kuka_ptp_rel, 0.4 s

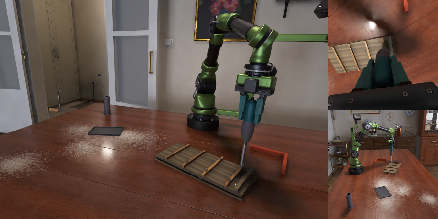R joints -19 24 7 85 -28 84 24, 417 183 195, 2 -1 -100, 37 93 -1, 34. Camera 1030 119 371, -91 -30 -27, -32 95 3

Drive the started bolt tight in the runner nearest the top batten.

GRIP(23.8)
